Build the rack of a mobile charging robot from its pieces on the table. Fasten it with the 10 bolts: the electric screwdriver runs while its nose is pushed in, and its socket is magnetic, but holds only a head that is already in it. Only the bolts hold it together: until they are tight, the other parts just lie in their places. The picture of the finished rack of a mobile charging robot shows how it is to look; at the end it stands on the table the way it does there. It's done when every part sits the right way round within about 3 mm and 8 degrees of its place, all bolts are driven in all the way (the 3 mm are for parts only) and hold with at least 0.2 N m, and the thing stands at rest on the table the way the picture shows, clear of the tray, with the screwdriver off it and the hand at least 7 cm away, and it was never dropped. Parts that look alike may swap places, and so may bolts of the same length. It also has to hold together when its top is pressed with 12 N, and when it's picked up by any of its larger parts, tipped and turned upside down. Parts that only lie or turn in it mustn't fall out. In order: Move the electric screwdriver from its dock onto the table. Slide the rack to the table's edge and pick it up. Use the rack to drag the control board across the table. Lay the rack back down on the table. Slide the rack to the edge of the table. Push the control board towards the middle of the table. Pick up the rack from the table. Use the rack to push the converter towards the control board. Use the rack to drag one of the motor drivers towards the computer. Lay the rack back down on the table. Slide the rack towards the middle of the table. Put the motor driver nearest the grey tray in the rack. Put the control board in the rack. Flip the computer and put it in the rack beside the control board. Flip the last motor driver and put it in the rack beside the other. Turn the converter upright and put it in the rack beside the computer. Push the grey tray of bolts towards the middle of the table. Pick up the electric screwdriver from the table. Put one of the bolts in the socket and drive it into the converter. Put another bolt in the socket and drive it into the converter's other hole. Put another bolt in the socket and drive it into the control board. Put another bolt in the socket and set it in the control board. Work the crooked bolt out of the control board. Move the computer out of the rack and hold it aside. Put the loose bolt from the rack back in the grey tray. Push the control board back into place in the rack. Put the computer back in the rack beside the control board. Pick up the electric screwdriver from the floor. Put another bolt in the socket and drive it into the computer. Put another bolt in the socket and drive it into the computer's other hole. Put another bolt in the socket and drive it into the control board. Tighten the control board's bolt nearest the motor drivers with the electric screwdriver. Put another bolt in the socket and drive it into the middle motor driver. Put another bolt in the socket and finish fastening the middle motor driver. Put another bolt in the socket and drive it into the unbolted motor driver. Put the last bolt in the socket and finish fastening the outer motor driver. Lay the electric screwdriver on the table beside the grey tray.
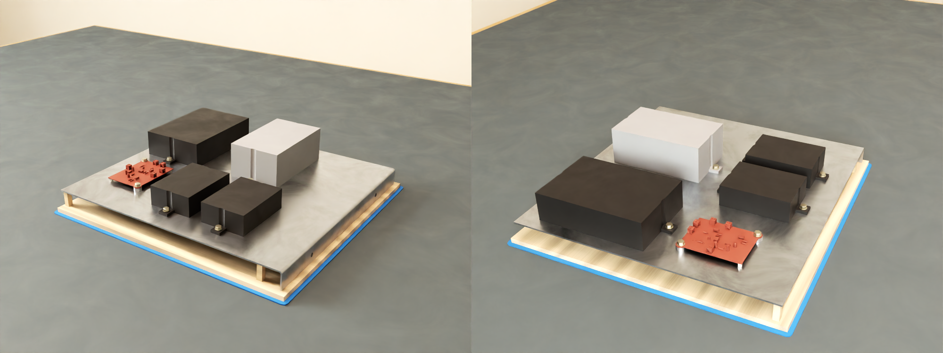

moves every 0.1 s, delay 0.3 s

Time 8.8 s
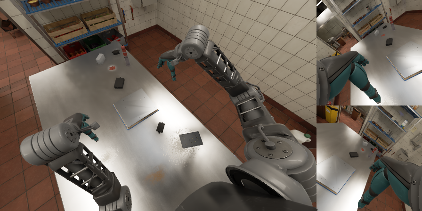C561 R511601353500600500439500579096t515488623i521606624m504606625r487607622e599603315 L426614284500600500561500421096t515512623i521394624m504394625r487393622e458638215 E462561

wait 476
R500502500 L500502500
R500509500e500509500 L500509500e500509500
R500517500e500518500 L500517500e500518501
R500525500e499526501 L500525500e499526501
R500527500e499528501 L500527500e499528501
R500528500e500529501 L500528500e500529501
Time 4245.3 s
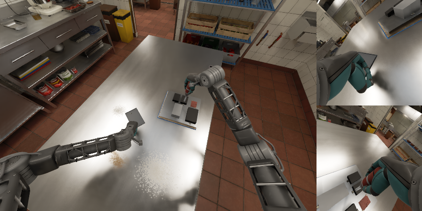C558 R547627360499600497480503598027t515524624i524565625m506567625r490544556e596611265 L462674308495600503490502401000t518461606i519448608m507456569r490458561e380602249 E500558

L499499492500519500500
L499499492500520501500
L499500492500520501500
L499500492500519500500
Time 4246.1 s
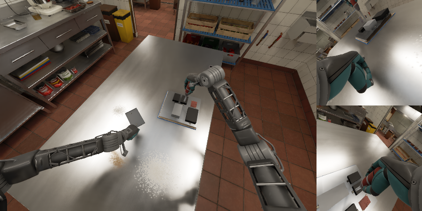C558 R547627360499600497480503598027t515524624i524565625m506567625r490544556e596611265 L461674301496600506438502422000t518461606i519448608m507456569r490458561e371593243 E500558

R487493489492498510500 L499500492500519500500t499498499
R482496485489497513500 L499500492501520500500
R477501482488497514500 L499500492501520501500
R475504480487497514500 L499500491501520501500t500498499
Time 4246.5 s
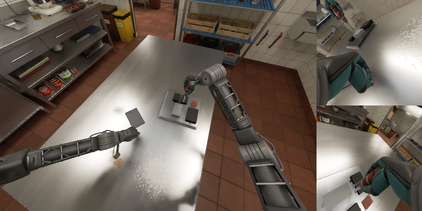C558 R545625358494600492478506597027t515524624i524566625m506567625r490544556e595611265 L461673297497600508419503442000t518461606i519448608m507456569r490458561e369588243 E500558

R473508479487496514500 L500500491500520501500e504482512
R474511479487496514500 L499500491500520500500
R473514478488496514500 L499500492500520500500
R473517478488497514500 L499500491501520500500
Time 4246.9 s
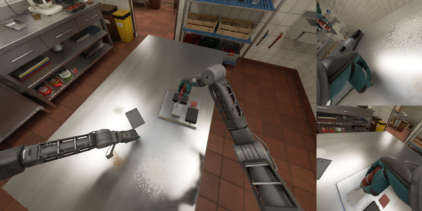C558 R535626349476594475472518594027t515524624i524566625m506567625r490544556e592613265 L460673293499599510406503467000t517461606i519448608m507456569r490458561e369582245 E500558

R471521477487497515500 L500500490501520500500
R471523478487497515500 L500499491501520500500
R470525477488496514500 L499500491500520500500
R470526477488496514500 L499500491500520500500
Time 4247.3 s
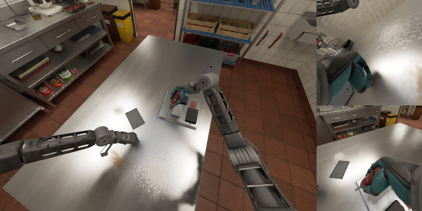C558 R523632339460581458463527589027t515524624i524566625m506567625r490544556e587620262 L460674290502599511400503495000t517461606i519448608m507456569r490458561e370577248 E500558

R469526476487497514500 L499500491501520500500
R467524476487497514500e485516487 L499500491501520500500
R466523475488496514500e491512489 L499500491501520500500e504501506
R465522475488496514500e496508491 L499500491501520500500
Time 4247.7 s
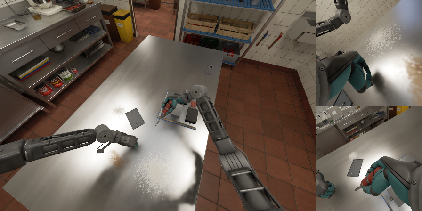C558 R510643329447562442452534581027t515524624i524566625m506567625r490544556e581627257 L460674286505599511403503523000t517461606i519448608m507456569r490458561e371579248 E500558

R467523475489497513500e497506492 L500500492501519500500
R469526477492498510500e497506492 L500502493500519500500t501498499
R475526479495499506500 L499503494500515500500
R480524482 L499505496500510500500
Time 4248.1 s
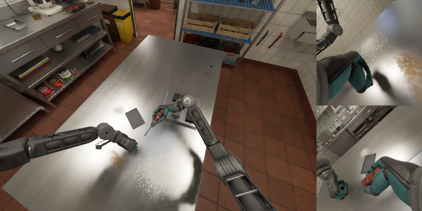C558 R495651318441540430440537571027t515524624i524565625m506567625r490544556e576632252 L460673282509599511413502549000t517461606i519448608m507456569r490458561e372580250 E500558

R485519485499500501500 L500507497500506500500
R487515487 L500510498
R492509492 L501508499
hold
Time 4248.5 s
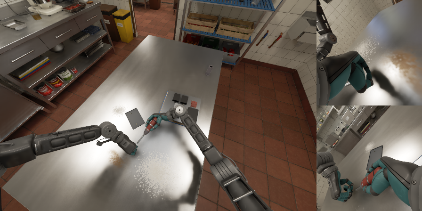C558 R485661309439530427437537568027t515524624i524565625m506567625r490544556e574635249 L459675280511599509424502565000t518461606i519448608m507456569r490458561e374581253 E500558

hold
hold
Rt504530489
R500499500 L499500500
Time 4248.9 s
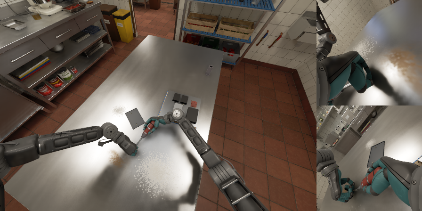C558 R483664306439530427436537568027t515524624i524565625m506567625r490544556e572637246 L460678279511599509425502566000t518461606i519448608m507456569r490458561e375583254 E500558

hold
hold
hold
hold
hold
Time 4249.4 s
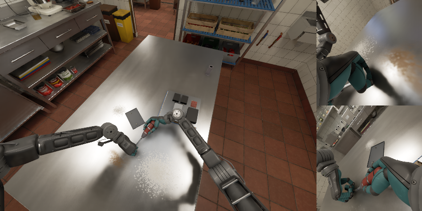C558 R483664306439530427436537568027t515524624i524565625m506567625r490544556e572637246 L459678279511599509425502566000t518461606i519448608m507456569r490458561e375583253 E500558

hold
hold
Ri497486495
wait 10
Rm499485493
hold
hold
hold
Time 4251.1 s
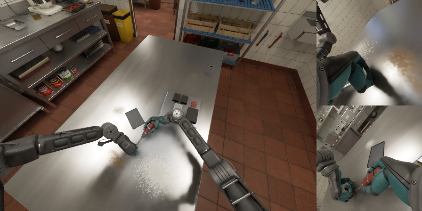C558 R483664306439530427436537568027t515524624i523566625m506567625r490544556e572637246 L459678279511599509425502566000t518461606i519448608m507456569r490458561e375583253 E500558

Rm501485494
hold
hold
hold
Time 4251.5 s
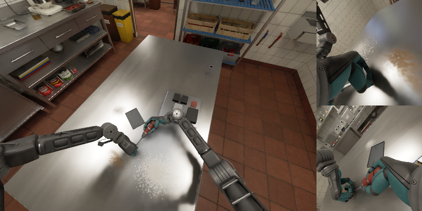C558 R483664306439530427436537568027t515524624i522566625m505566625r490544556e572637246 L459678279511599509425502566000t518461606i519448608m507456569r490458561e375583253 E500558

hold
hold
Ri499486496
hold
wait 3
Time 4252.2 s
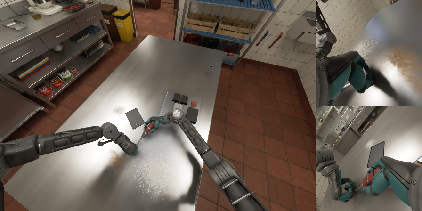C558 R483664306439530427436537568027t515524624i523566625m506567625r490544556e572637246 L459678279511599509425502566000t518461606i519448608m507456569r490458561e375583253 E500558

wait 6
R497500499
R494501497
R493501495
R493501494 L500500500
R495501496 L500499500
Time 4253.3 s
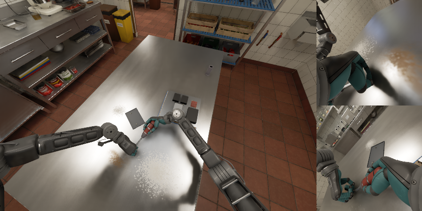C558 R482664306439530427436537568027t515524624i524566625m507567625r490544556e572637246 L460678279511599509425502566000t518461606i519448608m507456569r490458561e375583253 E500558

hold
hold
hold
hold
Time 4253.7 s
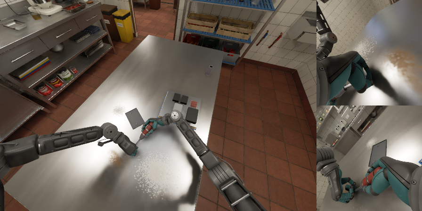C558 R480665304439530427436537568027t515524624i524566625m507567625r490544556e571638245 L459677279511599509425502566000t518461606i519448608m507456569r490458561e375583253 E500558

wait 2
Li500502499
Lt501495497i501504498m500500499r500500499
L500501501t501494496i501506497m500500497r500500497
hold
Lt501493496m500500497r500499497
Lm500500497r500499498
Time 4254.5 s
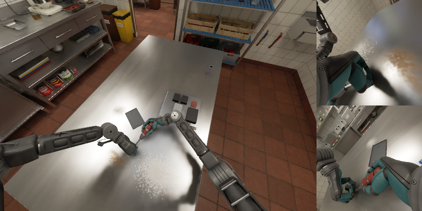C558 R480665304439530427436537568027t515524624i524566625m507567625r490544556e571638245 L459677279511599509425502566000t518461606i519448608m507456569r490458561e375583253 E500558

Lr500499498
Lm500499498
hold
hold
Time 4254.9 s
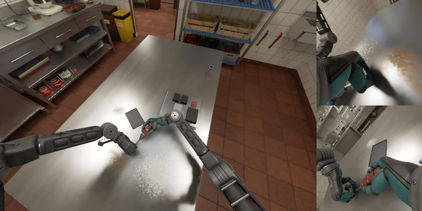C558 R480665304439530427436537568027t515524624i524566625m507567625r490544556e571638245 L459678280511599509425502566000t518461606i519449608m507456565r490458557e375583253 E500558

hold
R500499500
R499499499
R498500498
R498500498
R497500497 L500500500502500498500
R497499497 L500499500504500496500t500493496
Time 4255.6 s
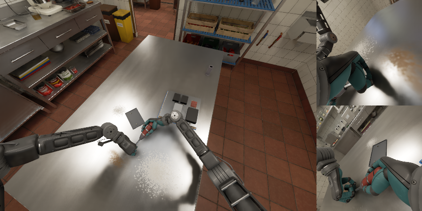C558 R479665304439530427436536568027t515524624i524566625m507567625r490544556e571638245 L459678280511599509425502566000t518461606i519449608m507455563r490457556e375583253 E500558

R496499496 L500499500507500495500
R496499496 L500499500508500494500
R496500495 L500499501508500493500
R495501495 L500500501508500492500
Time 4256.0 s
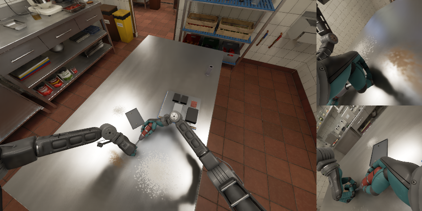C558 R479665303439530427436536568027t515524624i524565625m507567625r490544556e571638244 L459678279514598513425502566000t518461606i519448608m507455563r490457556e374583252 E500558

R494501494 L501500501506500495500
R494500493
Rt505531489 L502499503
R497500496 Lt499494497
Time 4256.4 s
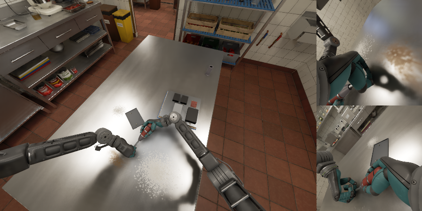C558 R477665302439530427437536568027t515524624i524565625m507567625r490544556e571639244 L459678279523594523425502566000t519461606i519448608m507455563r490457556e370584246 E500558

Lt499496498i501503499m500500501r500500501
Lm500501503r500501502
hold
Rt506531489 Lt498496498m500501503r500501502
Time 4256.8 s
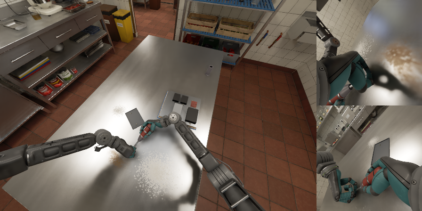C558 R477665301439531427437536568027t514524624i524565625m507567625r490544556e571639243 L459678279524594524425502567000t519460606i519449608m507455563r490457556e369584245 E500558

hold
hold
R499500499
R500500500 Lt499497498i500502499
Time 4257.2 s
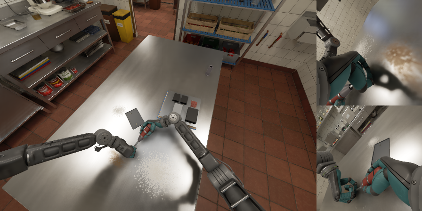C558 R477665301439531427437536568027t515524624i524565625m507567625r490544556e571639243 L459678279524594524425502567000t520461606i520449608m507456566r490458559e369584245 E500558

R501500501m499485494 Lt500499500i500501500
R501500501 Lt500502500i500499500
Lt500504500i500496500
Ri498486495 Lt500507500i500490500m500500501r500500501
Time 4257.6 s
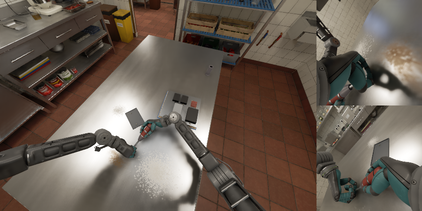C558 R477665301439531427437536568027t515524624i524565625m507567625r490544556e571639243 L459678279524594524425502566000t520461606i520449608m507456567r490458559e369584245 E500558

Lt499506500i499489500m500500504r500501504
Lt498502500i498490500m500500505r500501505
Li498498500m500500505r500501505
Li499501500
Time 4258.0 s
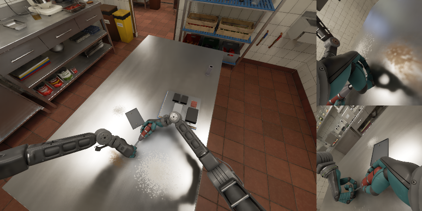C558 R478665302439530427436537568027t516524624i524565625m506566625r490544556e571638244 L460677280524594525425502566001t520466606i520443608m507456567r490459560e370584245 E500558

Lm499500502
Lr500500501
Li500501500m500500501
Rt503531489
hold
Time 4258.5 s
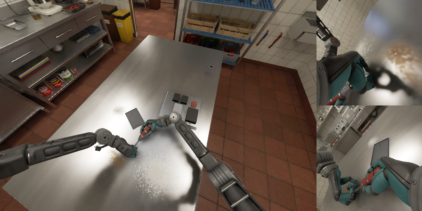C558 R478665301439530427436537568027t516524624i524565625m506566625r490544556e571639244 L460677280524594525425502566004t518467606i518439608m506456573r490460565e370584245 E500558

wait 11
Rt503531489
hold
hold
hold
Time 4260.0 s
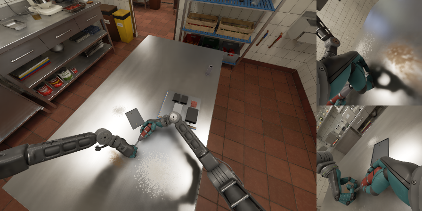C558 R478665302439530427436537568027t516524624i524565625m506566625r490544556e571639244 L460677280524594525425502566003t518466606i518439608m507457574r490460566e370584245 E500558

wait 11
Rt503531489
hold
hold
hold
hold
hold
hold
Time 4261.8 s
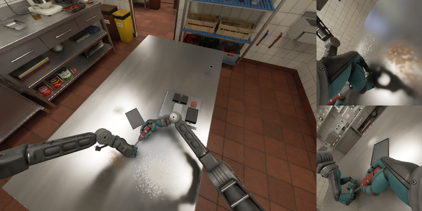C558 R478665302439530427436537568027t515524624i524565625m506567625r490544556e571639244 L460677280524594525425502566003t518466606i518439608m507457574r490460566e370584245 E500558

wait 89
R502497504 Li500501499
R508491510 Lt500497498i500503498m500500498r500500498
R513483515501500499500e511491512 Lt501495497i501505497m500500497r500500497
R516475517502501497500 Lt501495497i501505498m500500497r500500497
R520469519505502495500 L501495501t500496499m500500497r500500497
R525466523507502492500 L500483500i500502500m500500497r500500497
R530468528509502489500e523480519 L500477501500497500500t499504503i499496503m500501503r500500504e494488494
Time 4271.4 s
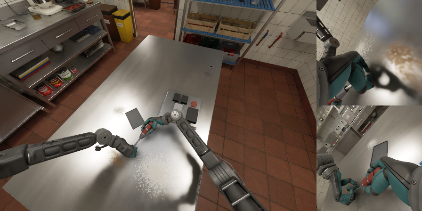C558 R480662305439531427437536568027t515524624i524565625m506567625r490544556e572637246 L460677280524594525425502566000t518464605i519442606m507457572r490460564e370584245 E500558

R534474533511503487500 L500482505499490500500
R537478535511503487500 L500491507498484500500
R538478535511503487500 L500496507498482500500m500499502
R536476534511503487500 L500498507498481500500
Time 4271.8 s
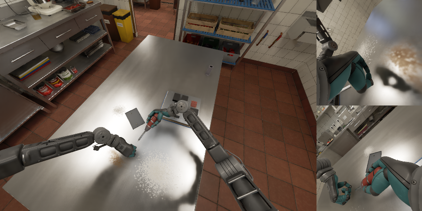C558 R490650314441544432443536573027t515524624i524565625m506567625r490544556e580631252 L460672280524594525424502565000t518461604i519444606m507457570r490460562e368581244 E500558

R535473533511503488500 L500499508498480500500
R534472533511503488500i497485495 L500500508498480501500
R533472532511503487500 L500500508499481501500e499493500
R533474533511503486500 L500499508499481500500
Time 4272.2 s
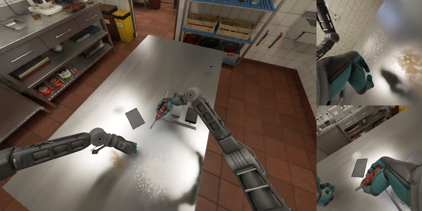C558 R505642329448564443453534581027t515524624i524565625m506567625r490544556e587622260 L460669283517595527411503545001t517465606i518441608m507457574r490460566e366579241 E500558

R534477534512503486500i498486495 L500499508498480500500
R534482534512503486500 L500500508498480501500
R534486535513504485500 L501500508498480501500
R534488536513504485500 L500500508498480500500
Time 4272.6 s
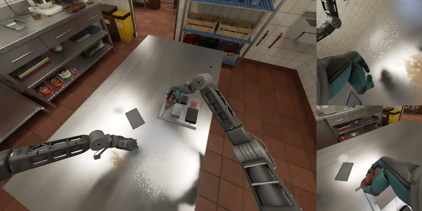C558 R520632343459580457462528588027t515524624i523565625m506567625r490544556e592612266 L459670286508595529402503519002t517465607i518441608m507457574r490460566e366578241 E500558

R534490536513504485500 L500500508498480500500
R533493535513503486500t503531489 L500500508498480500500
R531497533512503486500 L500500508499480499500
R528502530511503488500 L500500508499480498500
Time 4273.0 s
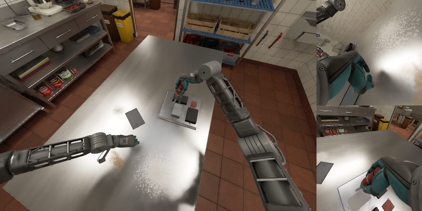C558 R534626358476593474472519594027t515524624i523566625m506567625r490544556e594603271 L459670289500596527400502491002t517465607i518441608m507457574r490460566e366580240 E500558

R522508525508502491500 L500500508499481499500
R517514519504501495500 L500499508499481499500
R513515514502501498500t502531489 L500499508498480499500
R509513510 L500500508498480499500
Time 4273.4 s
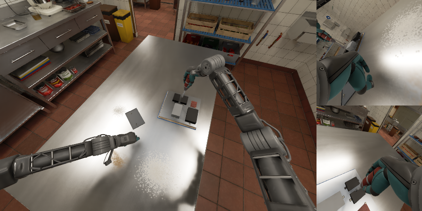C558 R548625372493599491479508597027t515524624i523566625m506566625r490544556e594598273 L459670292494597523407503463002t517465607i518441608m507457574r490460566e366585237 E500558

R504507505501500499500 L501500508499480499500
L500500508499480499500e505509506
L500500508499481499500
L500500508499481499500
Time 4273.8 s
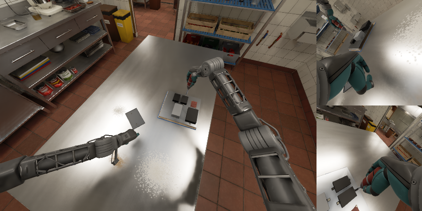C558 R554631378498600494480505598027t515524624i523565625m506567625r490544556e592598274 L459670295489598518421502439002t517465607i518441608m507457574r490460566e367590238 E500558

L501500508499480499500
L501500508499480498500
L500500508499481498500
L499500508500481498500
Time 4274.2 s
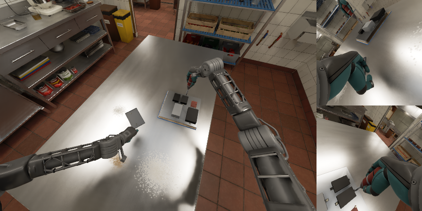C558 R554631379499600495480505598027t515524624i523565625m506567625r490544556e592598274 L458670298486598513441502419002t517465607i518441608m507457574r490460566e370593240 E500558

L500500508500481499500e510509510
L501500508500480498500
L501500508500480498500
L500500507500481498500
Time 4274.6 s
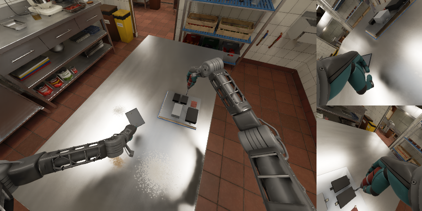C558 R554631379499600495480505598027t515524624i523565625m506567625r490544556e592598274 L458670301486599508466502406002t517465607i518441608m507457574r490460566e373598243 E500558

L500500508500481499500
Rt502531489 L500500508500481499500
L501500509500480498500e515509511
L501500509500480498500
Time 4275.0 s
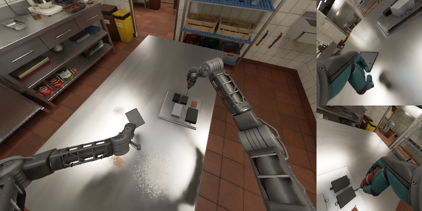C558 R554631379499600495480505598027t515524624i523565625m506567625r490544556e592598274 L459670304488599504493503400002t517465607i518441608m507457574r490460566e378603247 E500558

L501499510500481498500
L501500509500481498500
L501500507501481499500
L501499506501480499500
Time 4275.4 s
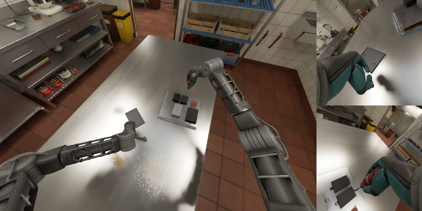C558 R554632379499600495480505598027t515524624i523565625m506567625r490544556e592598274 L459670307490599500522502402002t517465607i518441608m507457574r490460566e384607251 E500558

L501499506501480499500
L500499507501481499500e516508508
Ri499486496 L500500507502481499500
L500499508502481499500
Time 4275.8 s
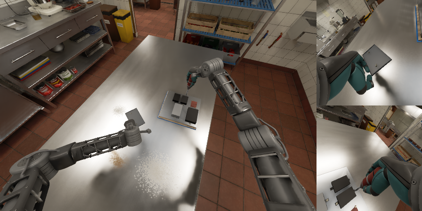C558 R554632379499600495480505598027t515524624i523565625m506567625r490544556e592598274 L459670310493600498548502412002t517465607i518441608m507457574r490460566e390612254 E500558

L501499507501481499500
L501499507501480499500
L501500507502480499500
L501500507502481499500e516505506
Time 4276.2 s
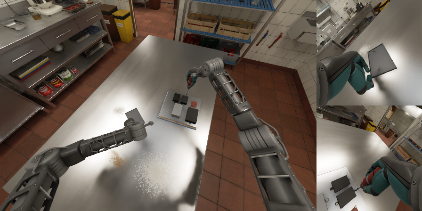C558 R554631379498600495480505598027t515524624i524565625m506567625r490544556e592598274 L459670313495600499570503429002t517465607i518441608m507457574r490460566e397615256 E500558

L501499507501482499500e513498511
L500499507501484499500e509489515
L500499505501489499500e505487513
L500499503501493499500e502490509
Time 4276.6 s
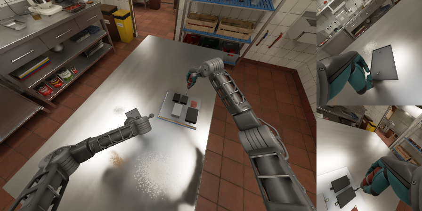C558 R554631379499600495480505598027t515524624i524565625m506567625r490544556e592598274 L460669316497600499587502451002t517465607i518441608m507457574r490460566e404618258 E500558

hold
hold
hold
hold
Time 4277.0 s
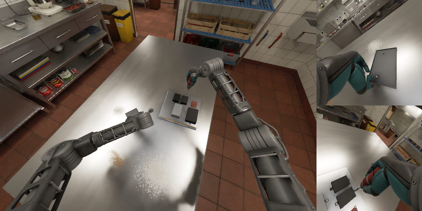C558 R554631379499600495480504598027t515524624i524565625m506567625r490544556e592598274 L460669318499600500594501467002t517465607i518441608m507457574r490460566e407615263 E500558

hold
hold
hold
hold
hold
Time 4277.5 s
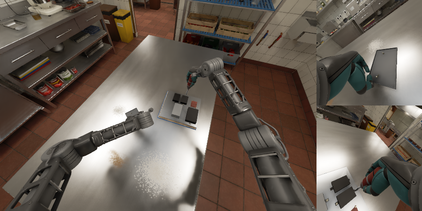C558 R554631379498600495480505598027t515524624i524565625m506567625r490544556e592598274 L460669318499600500595501467002t517465607i518441608m507457574r490460566e407614263 E500558

hold
hold
hold
Ri497486495
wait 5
